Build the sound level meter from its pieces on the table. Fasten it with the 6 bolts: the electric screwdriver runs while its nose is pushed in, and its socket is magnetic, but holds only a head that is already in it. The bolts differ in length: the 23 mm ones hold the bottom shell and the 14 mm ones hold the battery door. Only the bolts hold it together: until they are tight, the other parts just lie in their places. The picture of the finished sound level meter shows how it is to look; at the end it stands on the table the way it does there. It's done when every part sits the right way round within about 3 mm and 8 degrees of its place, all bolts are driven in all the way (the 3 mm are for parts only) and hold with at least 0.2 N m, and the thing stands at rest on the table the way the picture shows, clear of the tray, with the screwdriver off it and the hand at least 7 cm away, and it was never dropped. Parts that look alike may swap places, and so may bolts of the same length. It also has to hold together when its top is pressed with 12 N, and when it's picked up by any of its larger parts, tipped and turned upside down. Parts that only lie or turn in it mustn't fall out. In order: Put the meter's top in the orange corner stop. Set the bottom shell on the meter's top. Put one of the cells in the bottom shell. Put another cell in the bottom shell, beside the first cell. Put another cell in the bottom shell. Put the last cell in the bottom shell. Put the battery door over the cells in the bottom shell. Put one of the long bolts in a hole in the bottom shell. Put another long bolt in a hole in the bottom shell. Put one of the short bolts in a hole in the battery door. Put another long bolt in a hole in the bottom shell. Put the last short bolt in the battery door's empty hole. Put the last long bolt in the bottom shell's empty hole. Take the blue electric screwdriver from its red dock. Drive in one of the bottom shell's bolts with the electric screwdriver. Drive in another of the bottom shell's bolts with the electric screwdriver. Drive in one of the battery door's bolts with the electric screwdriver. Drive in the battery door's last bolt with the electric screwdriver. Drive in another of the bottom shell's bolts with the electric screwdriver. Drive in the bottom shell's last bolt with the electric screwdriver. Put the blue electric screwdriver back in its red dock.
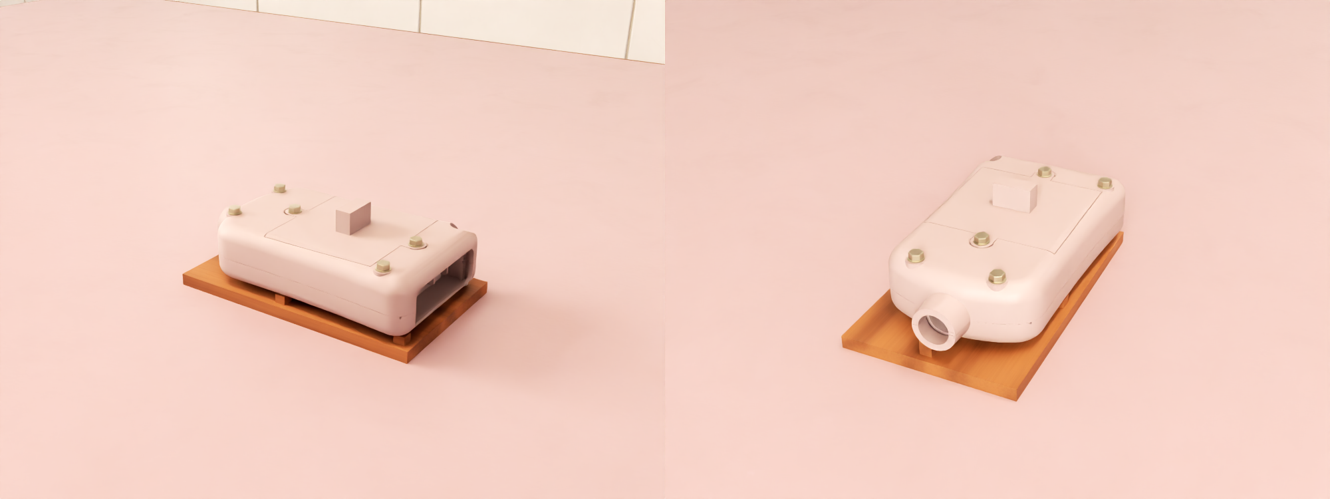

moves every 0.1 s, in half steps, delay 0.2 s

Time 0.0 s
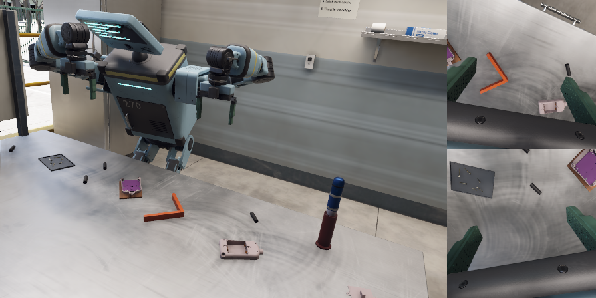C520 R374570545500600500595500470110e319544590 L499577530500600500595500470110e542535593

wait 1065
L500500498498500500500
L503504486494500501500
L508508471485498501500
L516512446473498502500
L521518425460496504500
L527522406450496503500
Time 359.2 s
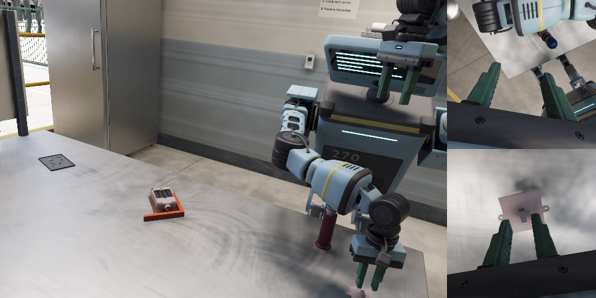C520 R604641412500600500401500512029e556577473 L602529438499600500461500592052e666511460

R498520502
R498524502
R498522502
R498518500
R500512500
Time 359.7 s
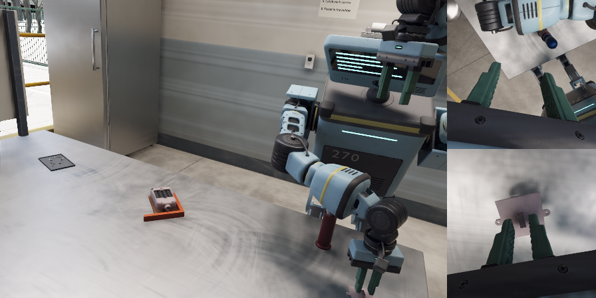C520 R604646413500600500401500512020e557580473 L602529438499600500461500592052e666511460

R500508500
hold
hold
R502500500502500500480
hold
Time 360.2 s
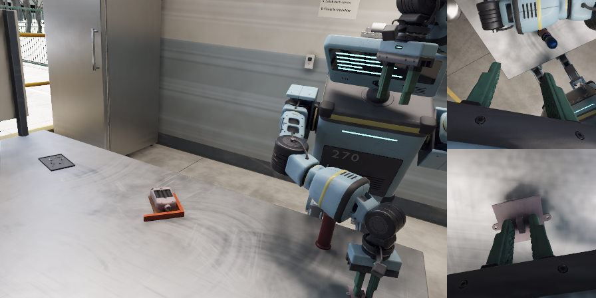C520 R604648413500600500401500512020e557581473 L602529438499600500461500592052e666511460

hold
hold
hold
hold
hold
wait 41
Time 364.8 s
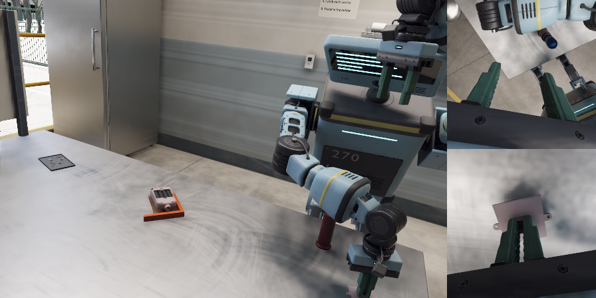C520 R604648413500600501401500512007e557581473 L602529438499600500461500592052e666511460

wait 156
R500494500
R500486500
R500470500
R500456500
R498440500
R498430500
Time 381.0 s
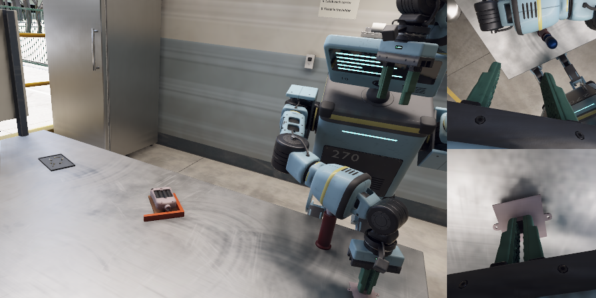C520 R604642413500600500401500512007e556578473 L602529438499600500461500592052e666511460

R500426500
R500432500
R500448500
R500464500
R500482500
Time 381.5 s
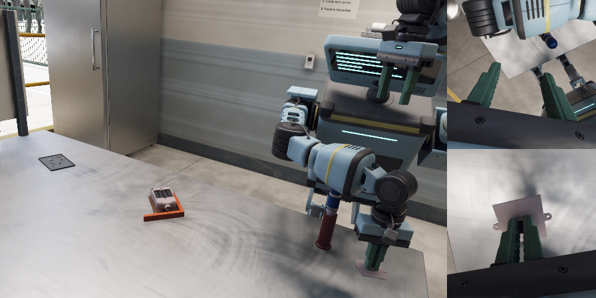C520 R604624413500600500401500512007e555568472 L602529438499600500461500592052e666511460

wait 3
R500500500
hold
hold
B500498500
B499496500
B499494500
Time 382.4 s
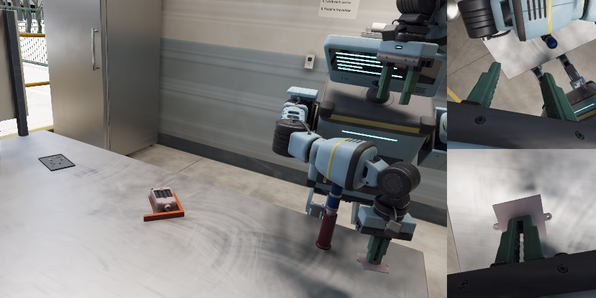C520 R604622413500600501401500512007e555567472 L602529438499600500461500592052e666511460

B499492500
B499490500
B498488500
B498485500
B497483500
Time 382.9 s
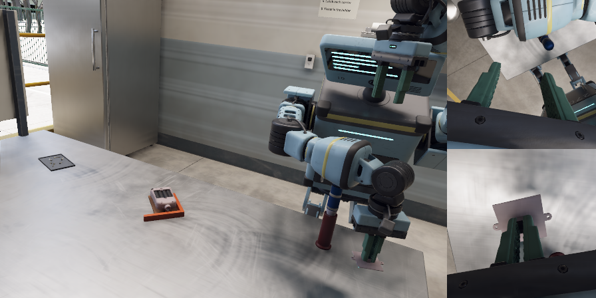C520 R599622415500600501401500512007e551567475 L597529440499600500461500592052e662511462

B497481500
B497480500
B497478500
B497476500
B496474500
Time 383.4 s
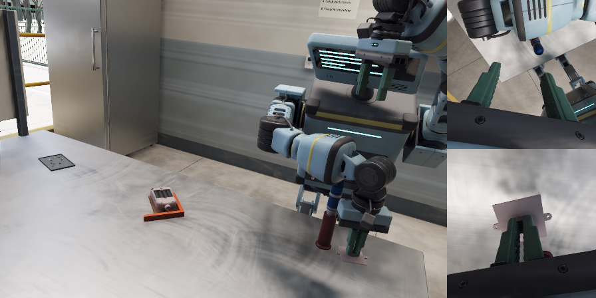C520 R590622420500600501401500512007e541567479 L588529445499600500461500592052e652511467

B496472500
B496471500
B495469500
B495468500
B495467500
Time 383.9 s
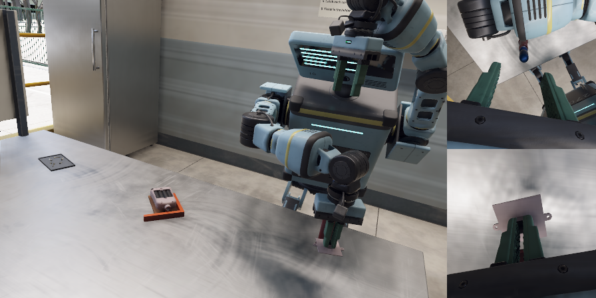C520 R577622426500600501401500512007e527567486 L575529452499600500461500592052e638511474

B495466500
B495464500
B495463500
B494462500
B494462500
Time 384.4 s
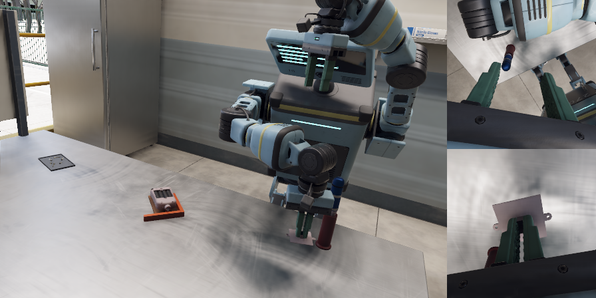C520 R559622435500600501401500512007e510567495 L556529461499600500461500592052e621511482

B494461500
B494461500
B494460500
B495460500
B495460501
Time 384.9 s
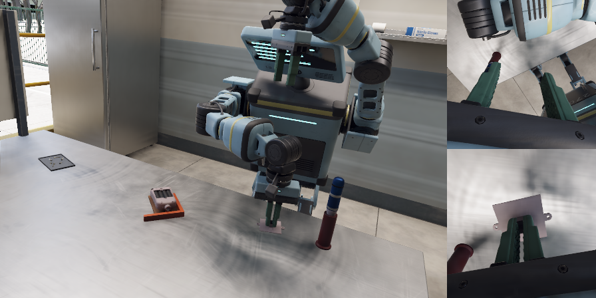C520 R539622445500600501401500512007e491567505 L537529471499600500461500592052e602511492

B494460501
B494459500
B494460500
B494460500
B494461500
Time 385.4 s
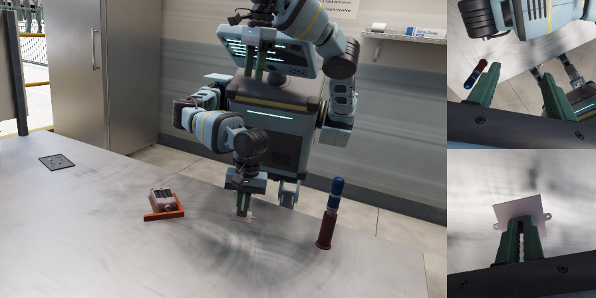C520 R521622454500600500401500512007e471567515 L519529480499600500461500592052e582511502

B494461500
B494462500
B495463500
B495464500
B495464500
